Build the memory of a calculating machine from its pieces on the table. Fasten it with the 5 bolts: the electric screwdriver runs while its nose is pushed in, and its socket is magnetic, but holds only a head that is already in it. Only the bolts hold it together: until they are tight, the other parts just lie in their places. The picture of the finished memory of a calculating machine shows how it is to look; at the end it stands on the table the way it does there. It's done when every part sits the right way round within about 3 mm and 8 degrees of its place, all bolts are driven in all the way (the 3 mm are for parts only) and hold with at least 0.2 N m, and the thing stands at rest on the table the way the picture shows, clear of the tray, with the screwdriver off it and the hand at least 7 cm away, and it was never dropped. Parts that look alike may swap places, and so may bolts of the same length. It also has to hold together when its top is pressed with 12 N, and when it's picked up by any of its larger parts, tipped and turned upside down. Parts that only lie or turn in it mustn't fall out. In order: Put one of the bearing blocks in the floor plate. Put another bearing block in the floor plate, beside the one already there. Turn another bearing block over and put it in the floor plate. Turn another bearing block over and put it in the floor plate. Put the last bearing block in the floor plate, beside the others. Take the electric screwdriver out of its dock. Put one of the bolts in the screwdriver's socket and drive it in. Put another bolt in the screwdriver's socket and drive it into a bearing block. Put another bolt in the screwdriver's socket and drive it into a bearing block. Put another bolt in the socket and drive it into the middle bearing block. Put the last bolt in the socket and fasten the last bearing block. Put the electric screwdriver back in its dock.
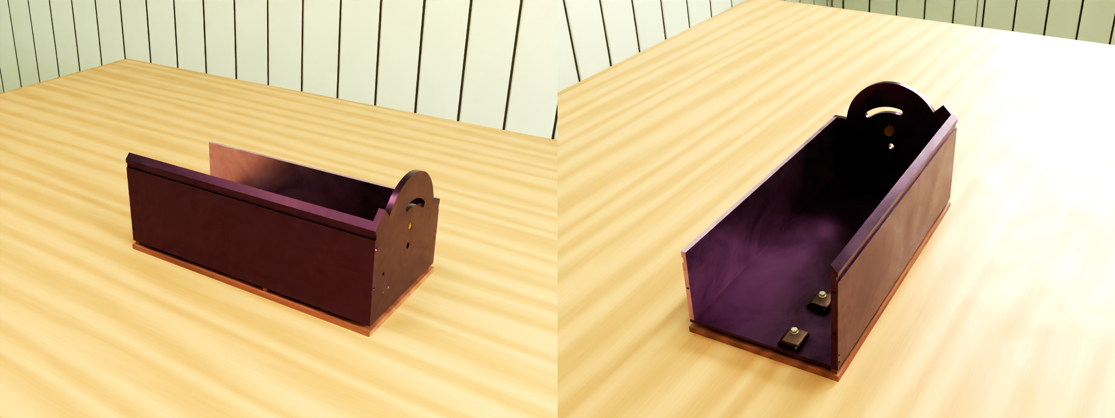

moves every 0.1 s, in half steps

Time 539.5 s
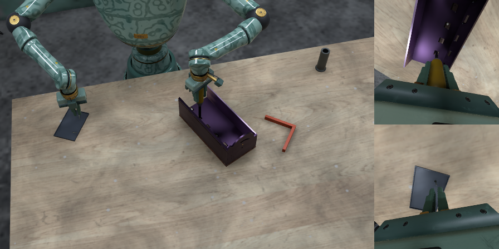C554 R372895550501600499598499521007e326813598 L499866544499600498428498430031e556807590

L502510500500500500500
hold
hold
hold
hold
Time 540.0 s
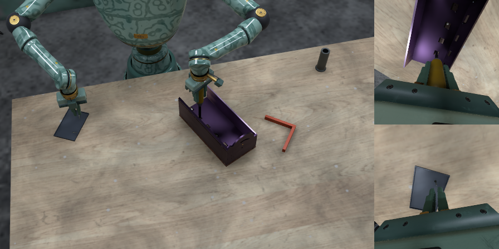C554 R372895550501600499598499521007e326813598 L499867544499600498428498430031e556808590

hold
hold
L502510500
hold
hold
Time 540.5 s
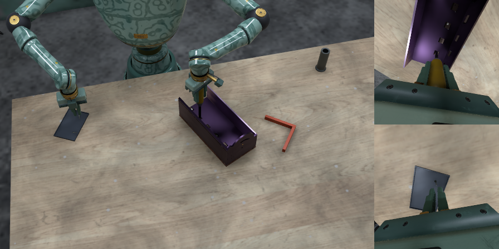C554 R372895550501600499598499521007e326813598 L499867544499600498429498430031e556808590

hold
hold
hold
hold
hold
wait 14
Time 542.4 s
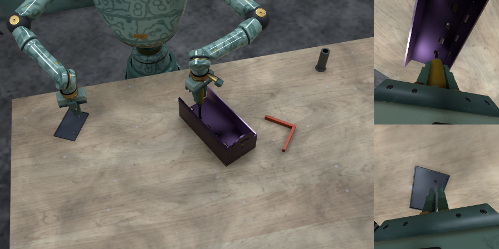C554 R372895550501600499598499521007e326813598 L499867544499600498428498430031e556808590

R500510500
R502520500e505500495
R502532500500498500500
R500536498e512508492
R500530500
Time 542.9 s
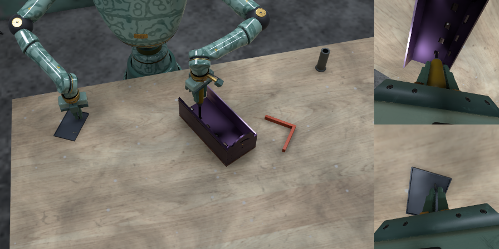C554 R372902550501600499598500522007e328814597 L499867544499600498428498430031e556808590

R500516500
R500508500
R500506500
R500504500 L502510500
R500504498
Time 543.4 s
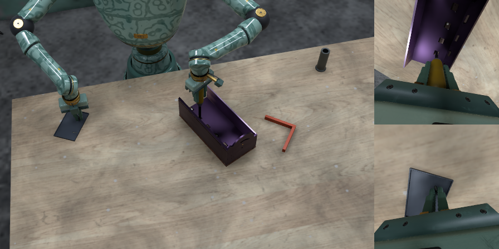C554 R372904550501600499598499521007e329815597 L499867544499600498428498430031e556808590

hold
hold
hold
hold
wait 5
R500498498
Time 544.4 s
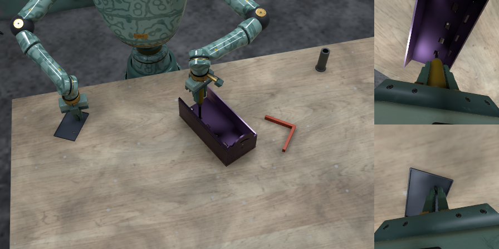C554 R372904550501600499598500521007e329815597 L499867544499600498428498430031e556808590

R500496498
hold
hold
R502500500500500500493
hold
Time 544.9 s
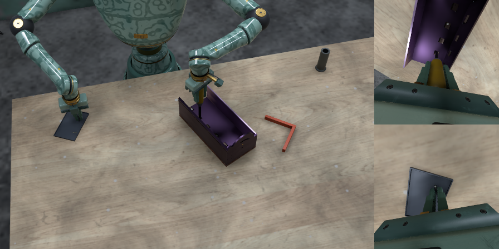C554 R372904550501600499598500521002e329815597 L499867544499600498428498430031e556808590

hold
hold
hold
hold
hold
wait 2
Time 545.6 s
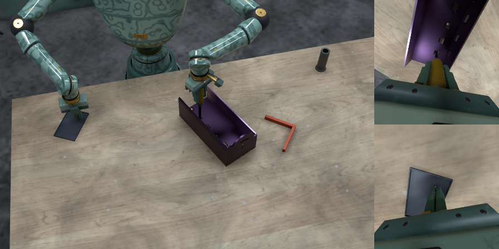C554 R372904550501600499598499522002e329815597 L499867544499600498428498430031e556808590

hold
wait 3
R500500500500500500514
R500500500500500500507
hold
hold
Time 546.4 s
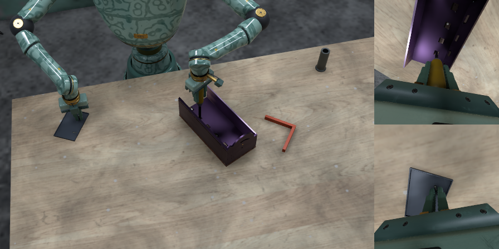C554 R372904550501600499598499522007e329815597 L499867544499600498428498430031e556808590

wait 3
R500500498
R500500498500500500493
hold
R500500500
hold
hold
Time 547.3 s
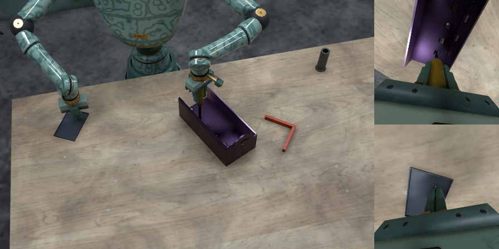C554 R372904550501600499598499522001e329815597 L499867544499600498428498430031e556808590

hold
hold
hold
hold
hold
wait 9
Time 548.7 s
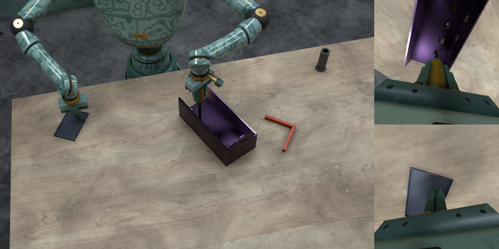C554 R372904550501600499598499522001e329815597 L499867544499600498428498430031e556808590

hold
hold
hold
hold
hold
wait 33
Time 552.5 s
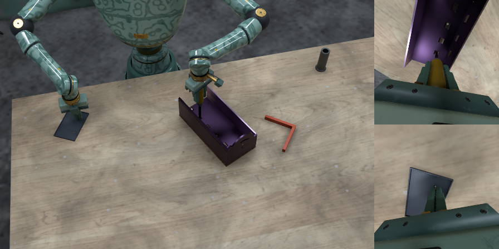C554 R372904550501600499598499522001e329815597 L499867544499600498428498430031e556808590

R500490500 L502502500
R500476500 L502486500
R509456504503506495500 L502458500
R526440510509514488500 L502428502
R547440517515526477500 L495404505
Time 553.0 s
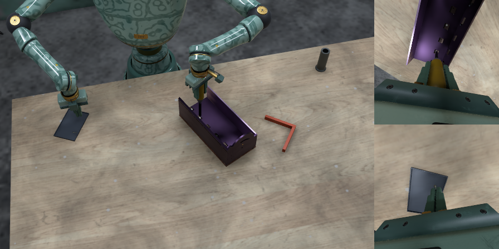C554 R375896550505600501598495517001e326811597 L499859544499600498428498430031e557803590

R569454523524538466500 L486398507
R580464528531546460500 L467402511500496500500
R584468527536546459500 L447408519500492500500
R584466527540544460500 L426426527500490500500
R584466527543544463500 L411446533500488500500
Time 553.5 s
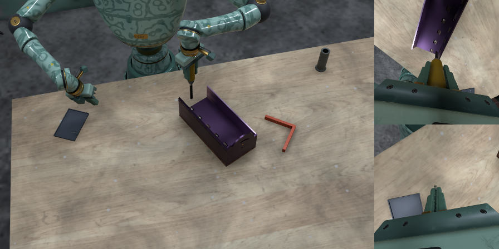C554 R393886556537591518592467478001e327815598 L491837547499600498431498428031e553790583

R584466527547540465500 L401458539502488500500
R583466525551538466500 L396460542502488500500
R582464527554534469500 L396460542500486500500
R580464528556532469500 L399462539500486500500
R578464528558528472500 L400462537500486500500
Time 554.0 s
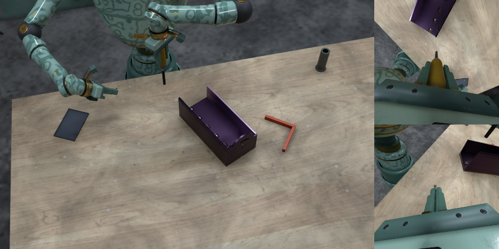C554 R417875564573559536562466429001e334825599 L462825558500600498441498419031e534778571

R578462528559524472500 L399462539500486502500e408458471
R572462524557518476500 L401462539500488502500
R559466519550514478500 L407466539500488502500
R544474514538510484500 L423480534500490500500
R530482511527506488500 L441502526500492500500
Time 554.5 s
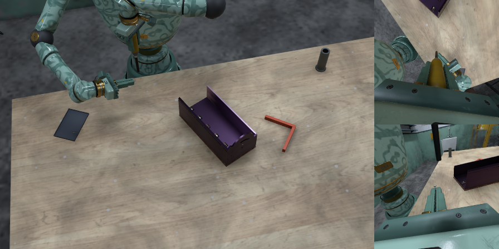C554 R434866569587523543545494411001e343835600 L437817568501600498451498413031e510767566

R519490506516502493500 L466520515
L488530506502498502500
L500524502
hold
hold
